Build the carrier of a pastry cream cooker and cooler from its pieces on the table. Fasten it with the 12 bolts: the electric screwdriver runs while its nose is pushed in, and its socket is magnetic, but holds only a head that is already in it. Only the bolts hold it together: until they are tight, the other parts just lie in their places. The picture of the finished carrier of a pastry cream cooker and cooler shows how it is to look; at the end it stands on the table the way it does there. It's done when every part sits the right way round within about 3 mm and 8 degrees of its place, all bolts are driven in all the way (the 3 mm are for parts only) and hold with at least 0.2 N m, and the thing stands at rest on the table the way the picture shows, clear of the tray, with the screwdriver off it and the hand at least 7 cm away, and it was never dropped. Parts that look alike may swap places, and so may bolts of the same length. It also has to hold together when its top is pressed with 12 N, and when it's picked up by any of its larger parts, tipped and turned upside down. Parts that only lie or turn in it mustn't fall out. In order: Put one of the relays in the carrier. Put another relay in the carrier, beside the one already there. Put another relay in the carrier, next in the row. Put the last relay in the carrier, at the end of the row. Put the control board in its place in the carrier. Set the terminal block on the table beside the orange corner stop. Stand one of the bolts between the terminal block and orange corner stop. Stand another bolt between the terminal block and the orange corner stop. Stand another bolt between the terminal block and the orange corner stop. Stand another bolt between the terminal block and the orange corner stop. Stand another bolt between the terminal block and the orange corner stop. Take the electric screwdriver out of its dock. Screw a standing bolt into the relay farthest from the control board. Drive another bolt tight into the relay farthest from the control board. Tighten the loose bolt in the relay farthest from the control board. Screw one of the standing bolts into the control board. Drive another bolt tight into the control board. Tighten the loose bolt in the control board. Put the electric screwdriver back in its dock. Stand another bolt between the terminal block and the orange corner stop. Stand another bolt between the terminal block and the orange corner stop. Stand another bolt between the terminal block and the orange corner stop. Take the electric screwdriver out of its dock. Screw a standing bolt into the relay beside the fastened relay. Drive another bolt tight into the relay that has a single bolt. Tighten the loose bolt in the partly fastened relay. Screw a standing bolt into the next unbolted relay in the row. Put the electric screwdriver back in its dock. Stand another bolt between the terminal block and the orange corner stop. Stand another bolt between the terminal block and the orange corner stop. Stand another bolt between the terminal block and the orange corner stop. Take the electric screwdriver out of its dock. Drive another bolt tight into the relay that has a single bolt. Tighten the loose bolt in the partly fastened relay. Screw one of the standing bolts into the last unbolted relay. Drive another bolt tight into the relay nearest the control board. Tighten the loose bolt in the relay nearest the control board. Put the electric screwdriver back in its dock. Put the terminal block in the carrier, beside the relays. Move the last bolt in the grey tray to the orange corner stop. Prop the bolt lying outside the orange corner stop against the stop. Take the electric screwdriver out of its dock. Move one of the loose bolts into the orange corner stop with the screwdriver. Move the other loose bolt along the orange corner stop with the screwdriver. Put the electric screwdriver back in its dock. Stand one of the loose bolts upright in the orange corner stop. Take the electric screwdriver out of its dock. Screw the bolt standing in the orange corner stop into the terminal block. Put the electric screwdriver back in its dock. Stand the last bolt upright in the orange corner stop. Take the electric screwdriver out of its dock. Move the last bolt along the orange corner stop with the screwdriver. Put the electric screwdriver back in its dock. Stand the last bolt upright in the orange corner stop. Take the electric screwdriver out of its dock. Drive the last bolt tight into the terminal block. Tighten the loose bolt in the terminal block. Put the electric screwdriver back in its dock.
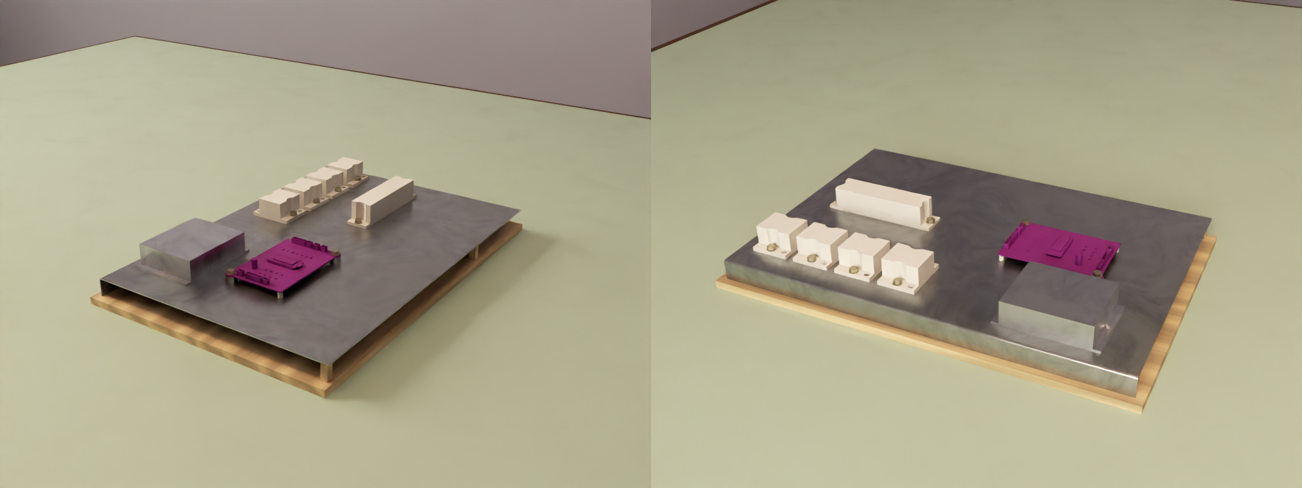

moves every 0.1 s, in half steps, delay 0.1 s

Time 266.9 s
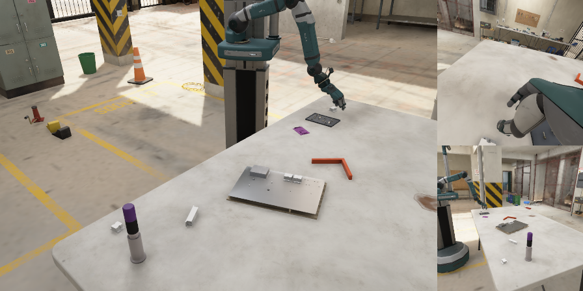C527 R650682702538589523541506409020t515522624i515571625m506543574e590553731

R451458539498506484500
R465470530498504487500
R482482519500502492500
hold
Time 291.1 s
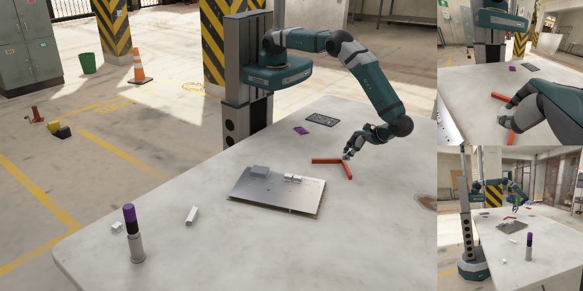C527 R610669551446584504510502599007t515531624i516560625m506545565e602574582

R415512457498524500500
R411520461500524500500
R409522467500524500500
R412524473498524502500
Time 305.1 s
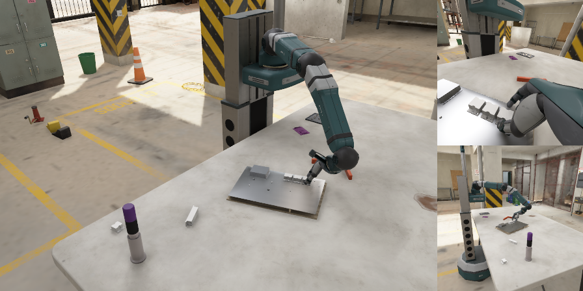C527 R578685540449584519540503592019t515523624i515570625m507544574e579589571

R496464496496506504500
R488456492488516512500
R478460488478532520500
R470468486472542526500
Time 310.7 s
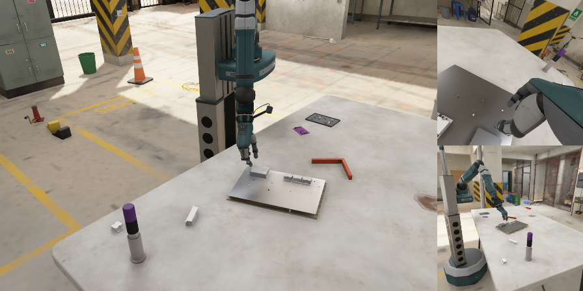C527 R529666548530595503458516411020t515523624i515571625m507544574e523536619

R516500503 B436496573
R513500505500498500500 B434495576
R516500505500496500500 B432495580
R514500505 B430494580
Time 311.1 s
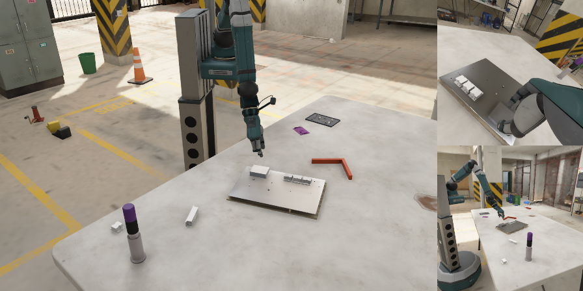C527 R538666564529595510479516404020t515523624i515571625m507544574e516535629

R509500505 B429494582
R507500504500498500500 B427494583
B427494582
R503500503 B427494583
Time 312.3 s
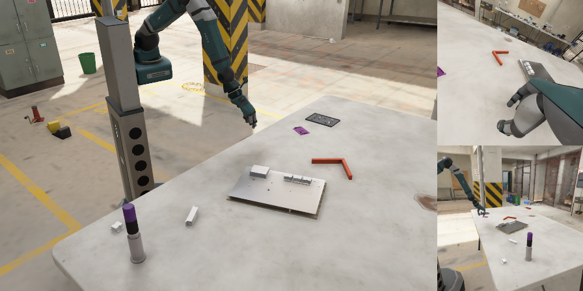C527 R528666624514595527553516416020t515523624i515571625m507544574e467535656

R498502486500504500500 B442495566
R496500484 B445496561
R495500482500504500500 B448496556
R496500478500504500500 B452497552
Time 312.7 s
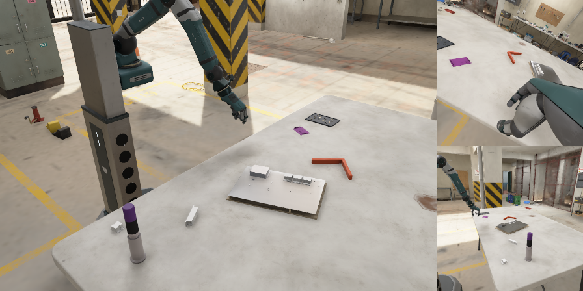C527 R516666635508595529569516429020t515523624i515571625m507544574e447535653

R497500478500504500500 B457497546
R498502476500504500500 B461498541
R497502475500504500500 B465498536
R496500473500506500500 B470498530
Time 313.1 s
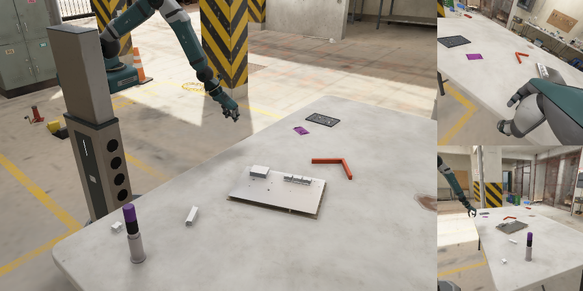C527 R507666638505595530577516438020t515523624i515571625m507544574e436536648

R499500475 B475499525
R499500475500504502500 B479499517
R499500471500506502500 B484499513
R497500472500506500500 B490499509
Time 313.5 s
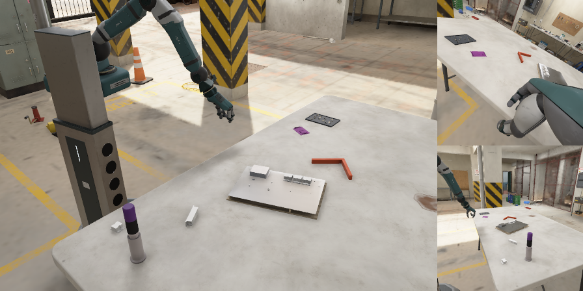C527 R502666636503595530580516442020t515523624i515571625m507544574e432536644

R498500477500504500500 B495499504
R499500481500504500500 B497499502
R500500485 B495499502
R499500489500502500500 B489499502
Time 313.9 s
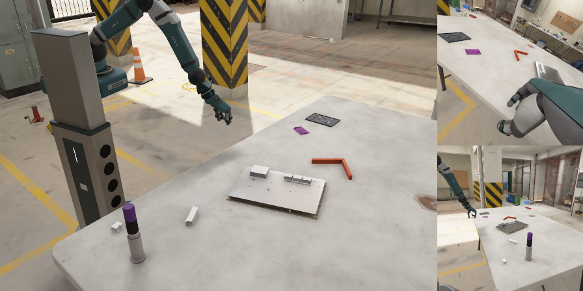C527 R500666631503595530578516440020t515523624i515571625m507544574e430536640

B481500500
R498500491 B475500496
R498500487501502498500 B469500493
R498498487 B464500492
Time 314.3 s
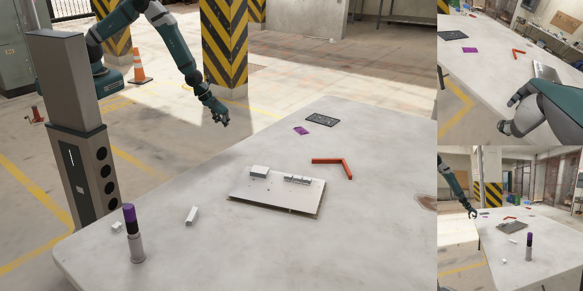C527 R496666625503595530579516441020t515523624i515571625m507544574e426536634

R497498489500502500500 B458501492
B453501492
B448501493
R499500504 B444501494
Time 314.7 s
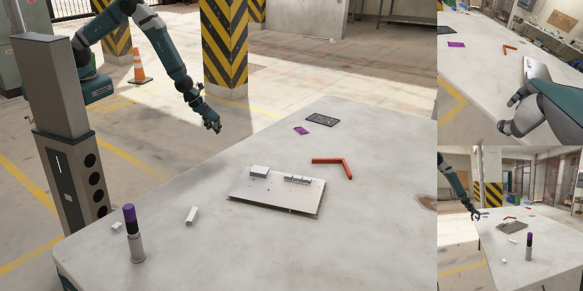C527 R487666607504595530578516439020t515523624i515571625m507544574e417536617

R499500504 B440502495
R499500504 B436502496
R499500504 B434502499
R500498508500498500500 B431501500
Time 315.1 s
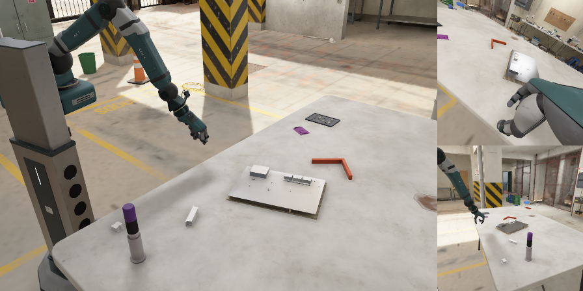C527 R472666581504595530577516439020t515523624i515571625m507544574e400536589

R502498509 B429501501
R500500506 B428501501
B427501501
R499500504 B427501502
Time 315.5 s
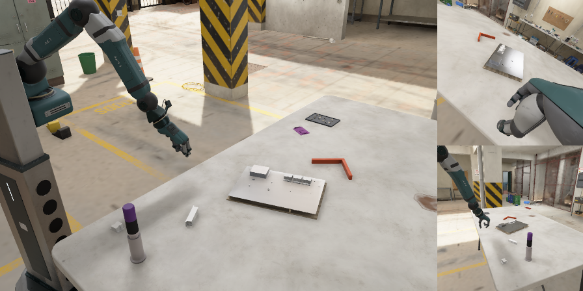C527 R458666559504595530578516439020t515523624i515571625m507544574e387536569

R499500504500498500500 B427501503
B429501503
R501500502 B430501503
B432501503
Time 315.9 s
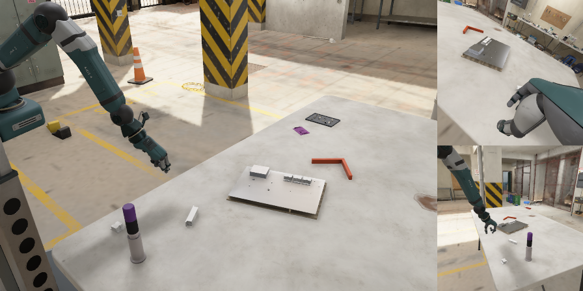C527 R439666529504595530578516440020t515523624i515571625m507544574e367536536

B435500503
B439500503
R502500501 B442500502
R501500496 B445500501
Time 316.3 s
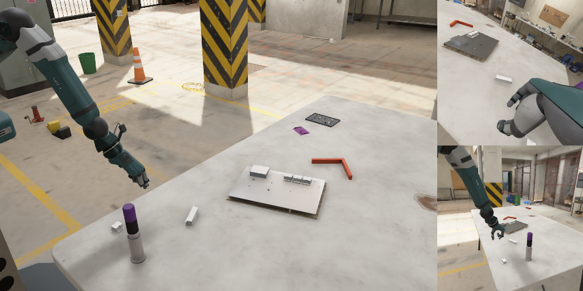C527 R425666507503595530579516440020t515523624i515571625m507544574e353536513

B450500501
R501500498 B455500501
R502502501500500500500 B461500501
R501500498 B467500500
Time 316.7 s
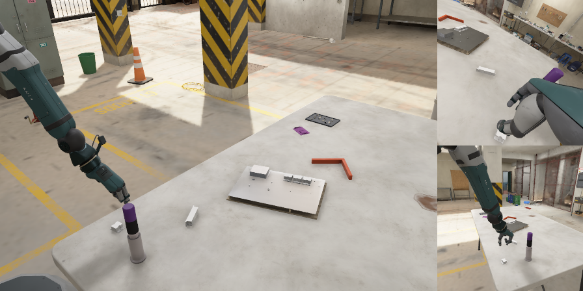C527 R414666488503595530579516441020t515523624i515571625m507544574e343536496

R501500498 B472500500
B478500500
B484500500
B491500500
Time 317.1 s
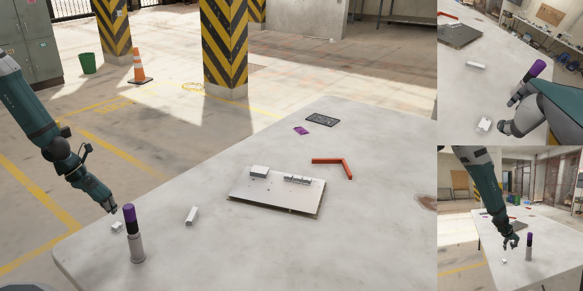C527 R409666479503595530579516440020t515523624i515571625m507544574e339536488

hold
R500500500
R501500498500502500500
hold
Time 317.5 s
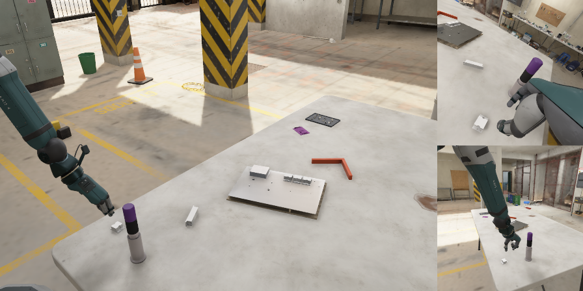C527 R408666477503595530579516440020t515523624i515571625m507544574e338536486

hold
hold
hold
hold
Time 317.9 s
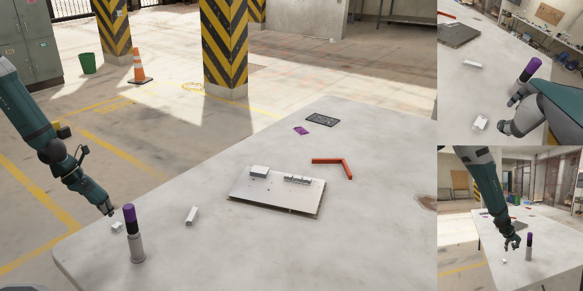C527 R408666477504595530578516440020t515523624i515571625m507544574e338536486

R499500502
hold
R500500500
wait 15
R507512498
R516532494
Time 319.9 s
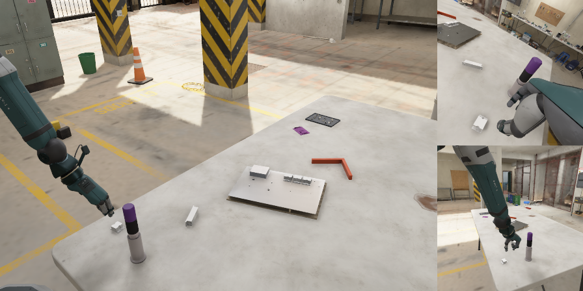C527 R408666477504595530578516440020t515523624i515571625m507544574e338537486

R526550491
R533562487
R533562487
R531558488
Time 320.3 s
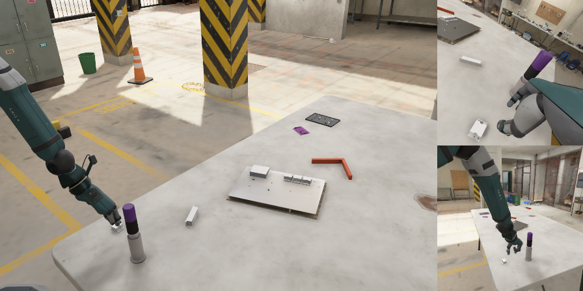C527 R413676475503595530578516440020t515523624i515571625m507544574e343546484

R524546490
R514534494
R506518495
R501506498
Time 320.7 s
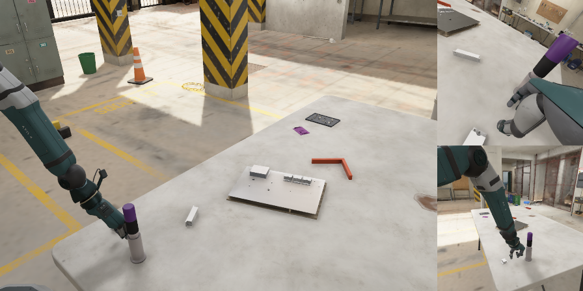C527 R419687473503595530578516440020t515523624i515571625m507544574e348558483

hold
hold
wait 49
R499498504
R489494517500498494500
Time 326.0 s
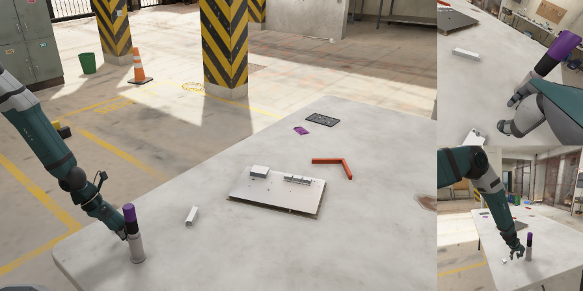C527 R419687473504595530578516440020t515523624i515571625m507544574e348558483

R479490535498496487500
R471488548498494485500
R471490550498492485500
R471498548498492485500
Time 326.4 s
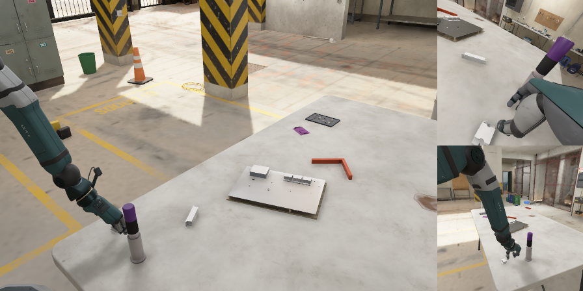C527 R415685479510595529581509442020t515523624i515571625m507544574e347554486

R474506545498492487500
R485518529498496491500
R494526513
R498526506
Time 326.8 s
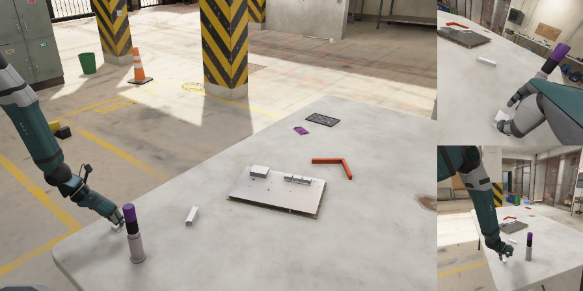C527 R410686487518594528584500446020t515523624i515571625m507544574e348554490

R499520502500500500500
R499510502
R500504500
hold
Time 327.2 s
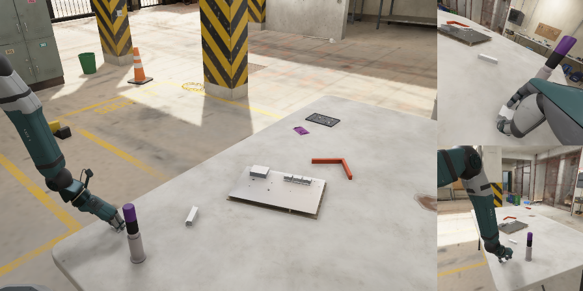C527 R410691488518594528584500446020t515523624i515571625m507544574e350558490

R500500500
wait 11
Rt500504500i500495500
hold
Rt500504500
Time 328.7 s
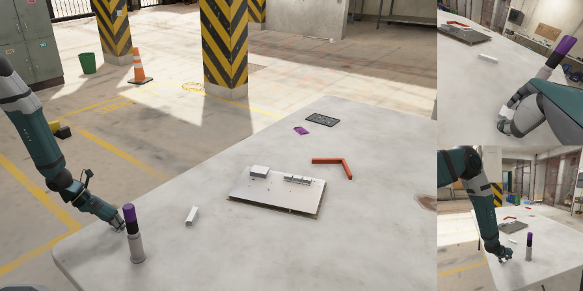C527 R410691488518594528584500446019t515523624i515571625m507544574e350558490

Rt500504500i500495500
Ri500495500
Rt500503500i500495500
Rt500503500i500495500
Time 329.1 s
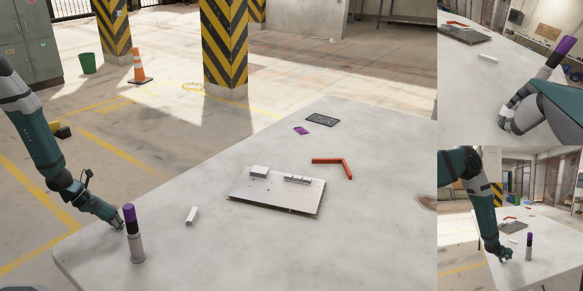C527 R410691488518594528584500446011t515528624i515564625m507544574e350558490

Rt500504500i500497500
Rt500501500i500497499
Rt501505499i501494498m500500498
Rt501505498m500500497
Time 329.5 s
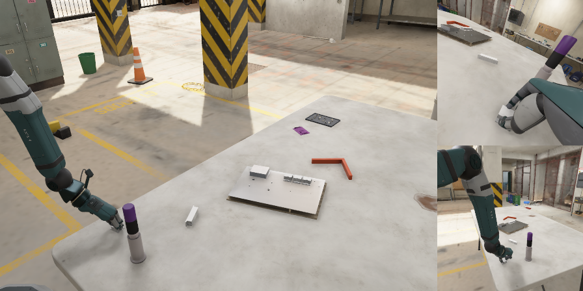C527 R410691488518594528584500446009t515529625i515562626m507544574e350558490

Rt501507498i501493498
Rm500500497
Rm500500497
Rm500500497
Rm500500497
Rm500500497
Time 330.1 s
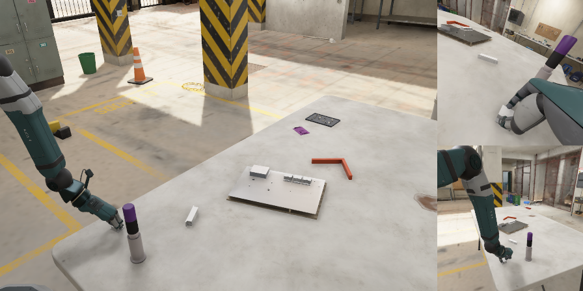C527 R410691488518594528584500446007t515530624i515561625m507544569e350558490

Rm500500497
Rm500500497
hold
hold
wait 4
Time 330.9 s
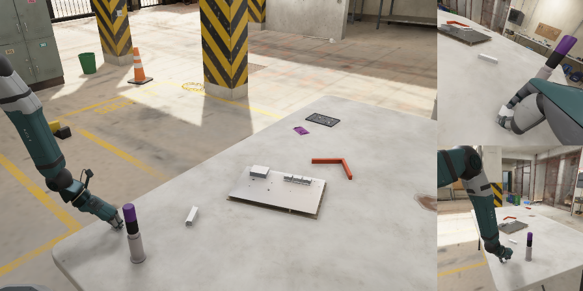C527 R410691488518594528584500446008t515530624i515561625m507544565e350558490

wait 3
R500498500
R500484500
R500464500
R502440499
R504422495
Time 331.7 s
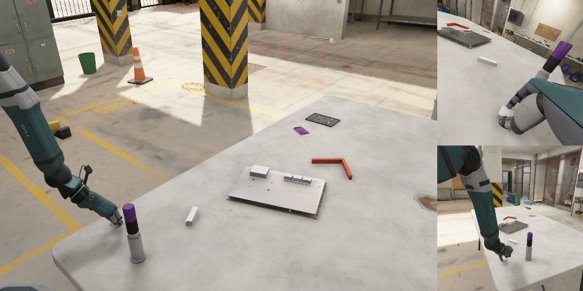C527 R410686488518594528584500446008t515530624i515561625m507544565e349555490

R507408492500502500500
R510400488
R512398487500502500500
R512400487
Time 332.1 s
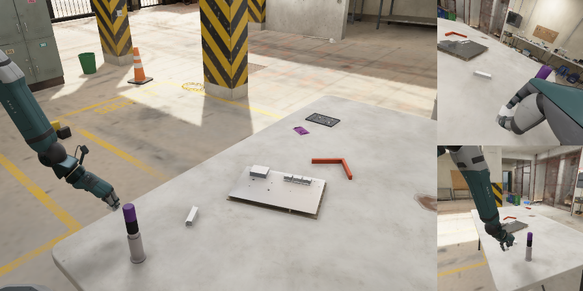C527 R412662485519594528583500445007t515530624i515561625m507544565e338535491

R515404479499504502500
R519406470
R528418454500508500500
R536432436500510500500
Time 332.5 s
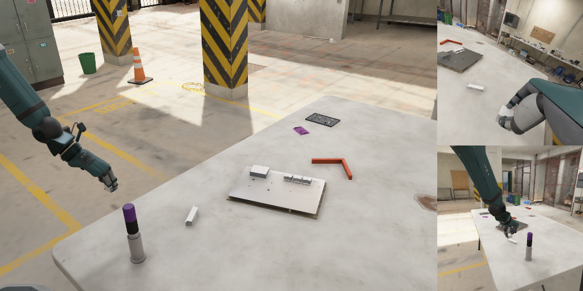C527 R417642479520594527581500441007t515530624i515561625m507544565e328525490

R544456421500512500500
R546478416500512500500
R546492409500512500500
R545496405498512499500
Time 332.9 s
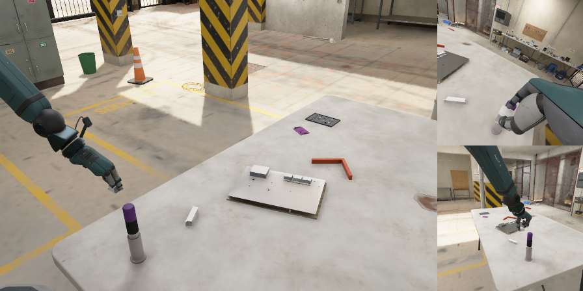C527 R427636461521594525575500434007t515530624i516561625m507544565e329528484

R542490408499512498500
R535482417499512498500
R524480434500508500500
R514482452500506500500
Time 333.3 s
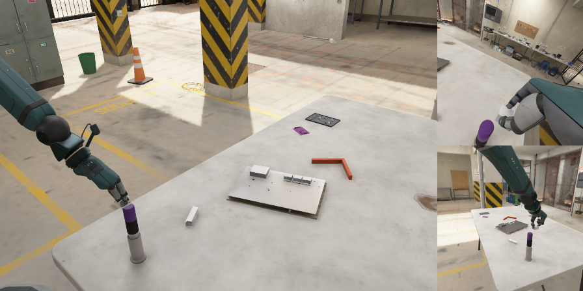C527 R435633444523594523570500429007t515530624i516561625m507544565e333534477

R508488473
hold
R499498498t500506499
hold
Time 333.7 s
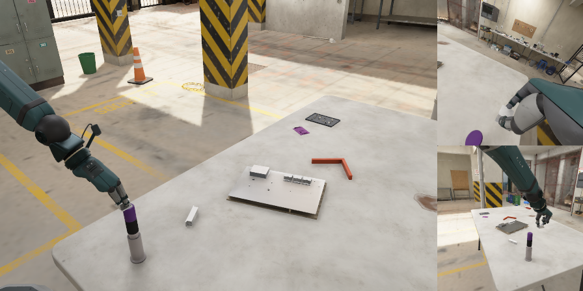C527 R436631441524594523569500428007t515530624i516561625m507544565e333534476

hold
hold
hold
hold
B503500500
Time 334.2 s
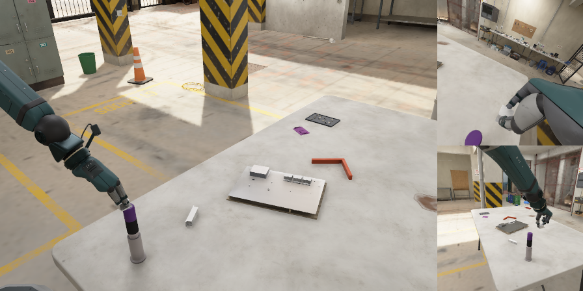C527 R436631440524594522569500428007t515530624i516561625m507544565e333534476

B509500500
B515500500
B522500500
B528500500
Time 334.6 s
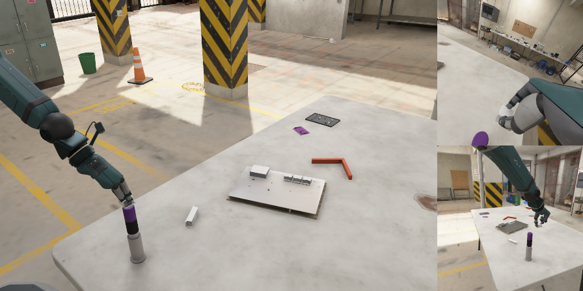C527 R438631445524594523569500428007t515530624i516561625m507544565e334534479

B533500500
B539500500
B544500500
B549500500
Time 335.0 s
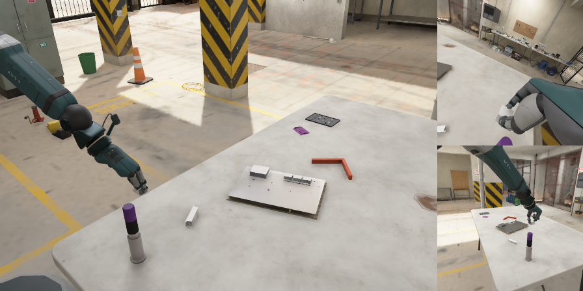C527 R447631460524594523569500428007t515530624i516561625m507544565e344534496

B553500500
B558500500
B562500500
B565500500
